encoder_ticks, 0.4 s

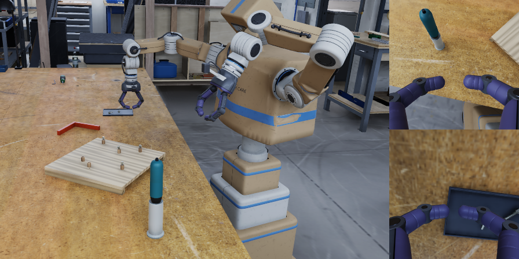R joints 113 76 -118 76 -82 7 100, 328 -598 790, 0 0 -100, 98 -19 0, 10, tips 0 -14 130, 0 13 131. L joints 156 49 -116 121 -78 15 -111, 427 322 1057, 53 0 -85, 0 -100 0, 23, tips 0 20 130, 0 -19 131. Torso joints 385. Base. Camera 963 1292 1440, -44 -83 -35, -89 45 5
3334,2911,709,2908,1112,2125,3186,10,0,-14,130,0,13,131,3822,2603,727,3425,1163,2222,790,23,0,20,130,0,-19,131,385,0,0,2048

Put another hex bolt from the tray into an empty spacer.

3334,2907,710,2910,1110,2125,3191,10,0,-15,130,0,13,131,3819,2606,724,3421,1164,2219,784,23,0,20,130,0,-19,131,385,-17,-77,2114
